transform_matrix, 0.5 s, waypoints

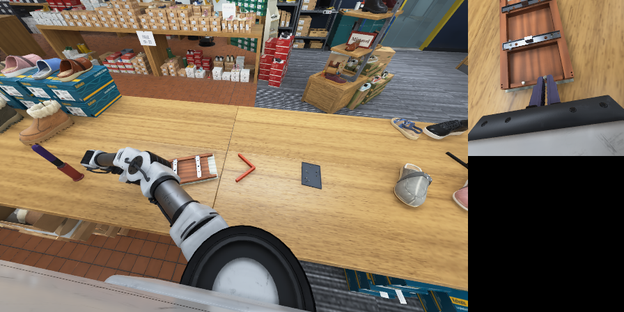R 595 481 47, 25 -60 -76, -92 -40 2, 6. Base. Head 9 50. Camera 245 12 696, 64 10 -76, 16 -99 0
matrix: 0.314 -0.917 0.246 0.595 -0.690 -0.399 -0.604 0.481 0.652 0.020 -0.758 0.047; gripper: 0.006
base: 0.000 0.000 0.000
head: 0.156 0.871

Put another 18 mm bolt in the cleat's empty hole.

matrix: 0.318 -0.916 0.243 0.593 -0.694 -0.399 -0.599 0.481 0.646 0.021 -0.763 0.048; gripper: 0.000
